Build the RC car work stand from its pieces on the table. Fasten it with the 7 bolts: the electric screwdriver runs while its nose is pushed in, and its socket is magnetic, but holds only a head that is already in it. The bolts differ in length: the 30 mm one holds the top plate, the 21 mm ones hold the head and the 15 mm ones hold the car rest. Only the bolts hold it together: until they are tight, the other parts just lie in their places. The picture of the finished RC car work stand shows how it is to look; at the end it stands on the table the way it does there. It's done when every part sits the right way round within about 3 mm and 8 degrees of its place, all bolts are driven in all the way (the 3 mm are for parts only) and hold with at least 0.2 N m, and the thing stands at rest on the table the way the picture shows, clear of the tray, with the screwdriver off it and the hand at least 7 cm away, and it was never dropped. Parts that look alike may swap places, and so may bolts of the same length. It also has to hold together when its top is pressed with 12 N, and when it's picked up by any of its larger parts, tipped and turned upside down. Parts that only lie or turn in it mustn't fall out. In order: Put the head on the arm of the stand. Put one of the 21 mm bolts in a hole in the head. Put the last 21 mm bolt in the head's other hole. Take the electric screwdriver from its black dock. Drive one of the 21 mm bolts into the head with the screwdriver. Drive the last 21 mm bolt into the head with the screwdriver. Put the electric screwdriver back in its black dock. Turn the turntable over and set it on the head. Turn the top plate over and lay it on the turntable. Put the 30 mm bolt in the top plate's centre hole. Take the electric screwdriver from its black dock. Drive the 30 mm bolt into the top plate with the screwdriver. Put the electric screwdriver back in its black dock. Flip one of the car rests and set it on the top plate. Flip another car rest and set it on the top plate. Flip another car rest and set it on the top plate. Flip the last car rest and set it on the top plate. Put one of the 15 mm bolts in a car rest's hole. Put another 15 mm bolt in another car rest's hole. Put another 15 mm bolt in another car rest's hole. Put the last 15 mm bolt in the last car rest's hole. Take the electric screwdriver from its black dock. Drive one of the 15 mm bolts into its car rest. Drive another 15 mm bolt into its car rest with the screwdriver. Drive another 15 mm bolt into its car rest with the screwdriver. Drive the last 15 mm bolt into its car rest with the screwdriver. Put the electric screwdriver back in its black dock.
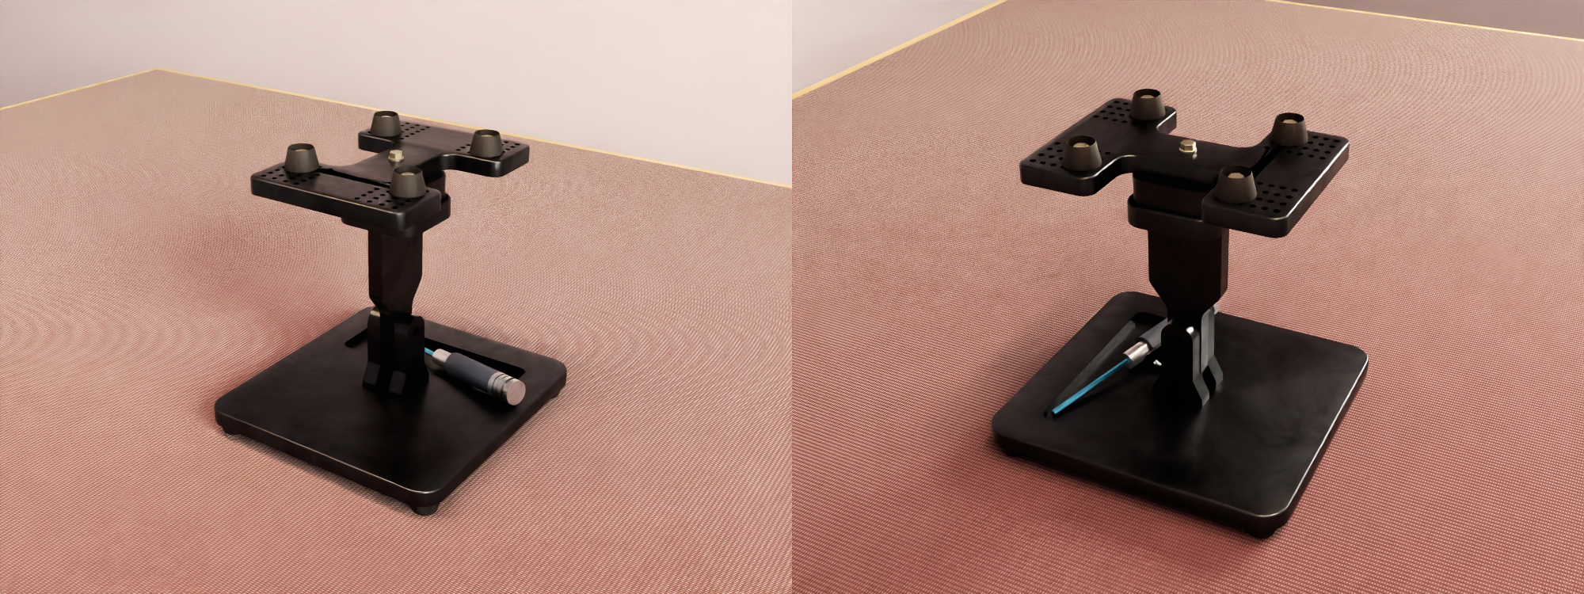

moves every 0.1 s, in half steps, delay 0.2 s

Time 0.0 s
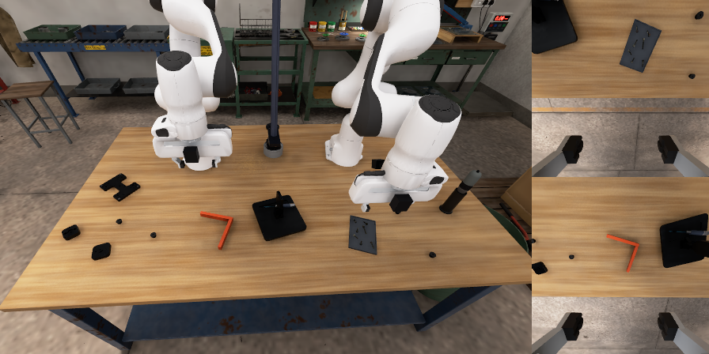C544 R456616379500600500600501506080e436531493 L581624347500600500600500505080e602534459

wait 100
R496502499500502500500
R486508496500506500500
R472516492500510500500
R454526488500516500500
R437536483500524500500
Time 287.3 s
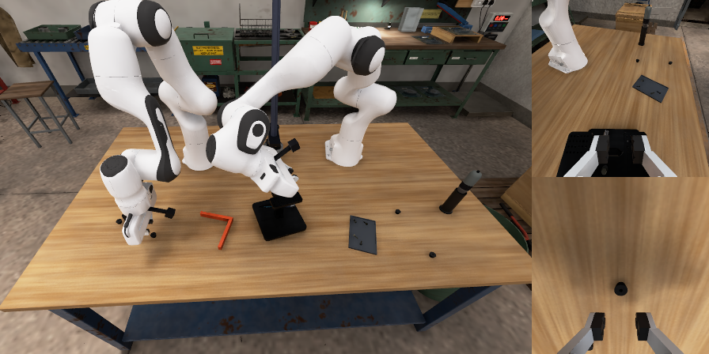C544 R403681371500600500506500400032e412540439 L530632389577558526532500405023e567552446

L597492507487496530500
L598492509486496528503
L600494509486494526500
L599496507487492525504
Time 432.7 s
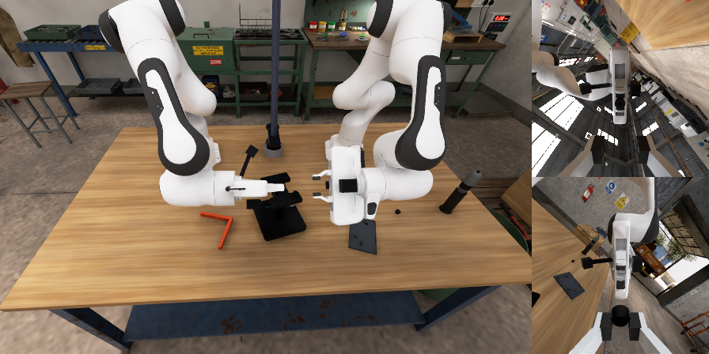C544 R515612355600504505506429430017e421539438 L535612356400501495505571430032e605537451

R483516537490496558500 L580528524497500472500
R482518542484494566500 L586538530497502465500
R488518546477488569500 L591544533496502463500
R490520546472482568500 L589548533495502461500
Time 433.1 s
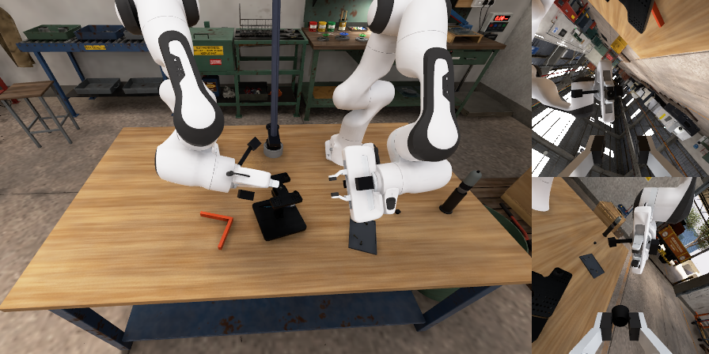C544 R511614361593537506531432434017e429533451 L550617360402517494516568428032e607535456

R490520546467474564500 L587548534495504461500
R493520547463464559500 L585550535497504461500
R494520544460450551500e541504558 L586552536497504461500
R494520544460440545500 L586552536497504459500
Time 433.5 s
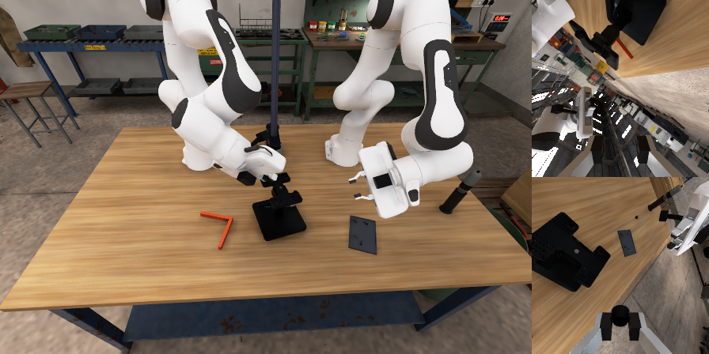C544 R508618370565576505569443455017e440530468 L568627367409542495531559426032e607532464

R493518542462432538500 L586554536497504459500
R496516539465426533500 L584554537497506461500
R497516535469420527500 L584556537499506460500
R498516532473416522500 L582556538499504460500
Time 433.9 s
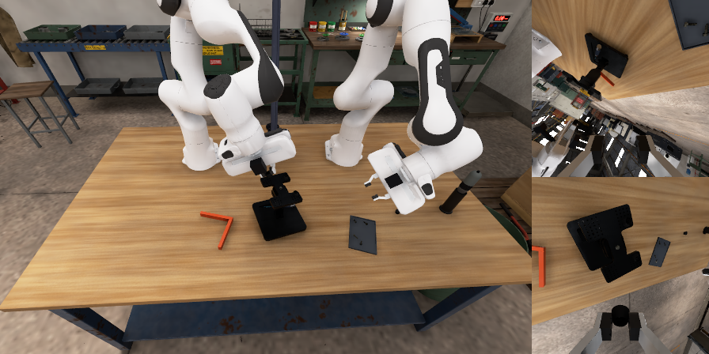C544 R507622379537593503593463508017e447531480 L586638375424565495545547424032e608531469

R497516528477414518500 L582556538499504460500
R498514526480412515500e500502513 L583558540499506460500
R498514526484412514500 L581560540499506460500
R498514526485410511500 L580560538499506460500
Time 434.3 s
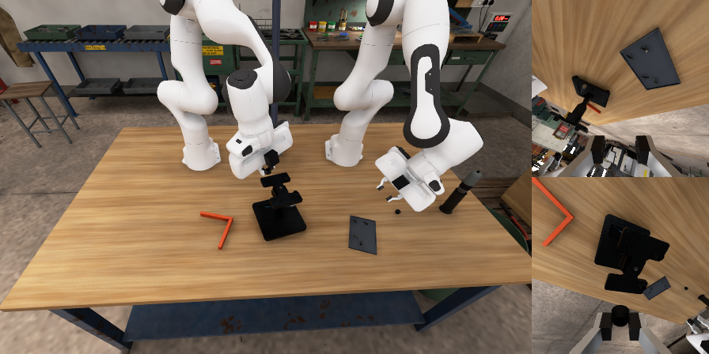C544 R506625385520598502572484567017e447532484 L604649383444583497553533422032e608530472

R498516524486408509500 L580562536499506460500
R499514522490408508500 L578564537501506460500
R499514522492408507500 L576566538501506460500
R499514522491408505500e494498502 L573568535500506462500
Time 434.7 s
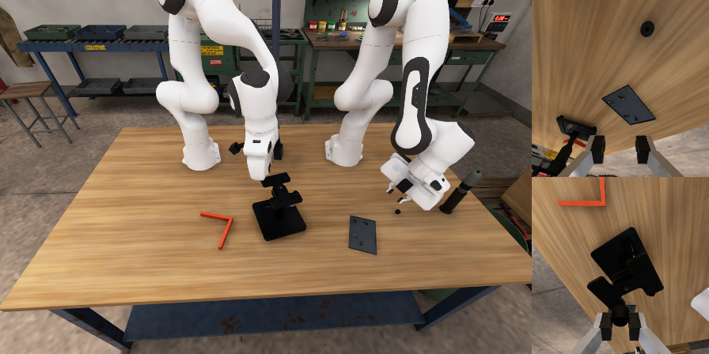C544 R506628390511599501514497599017e446531485 L621662391469595498556517419032e609530471

R501516521493408504500 L562566528501506466500
R500518519493408504500 L547558522501504472500
R499520517495408504500 L530544515500504481500
R501518515497410503500 L518528511499502490500
